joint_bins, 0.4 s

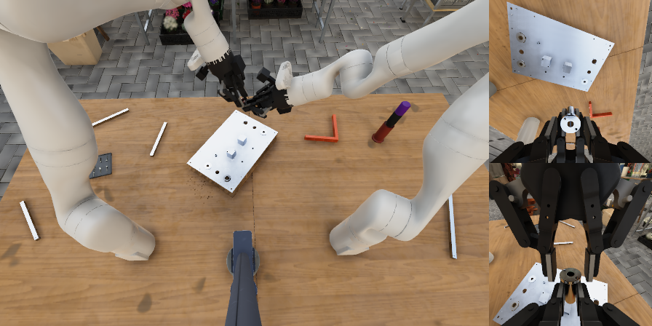R joints -28 26 -50 129 -89 25 140, 428 -32 247, 25 78 -57, 95 -31 0, 15. L joints 32 24 8 87 -31 69 -85, 437 -2 276, -13 -41 -90, 95 -31 0, 39. Camera -94 -2 808, 49 -1 -87, -2 -100 0

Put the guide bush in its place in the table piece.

128 128 128 128 128 128 128 0 128 128 128 128 128 128 128 0
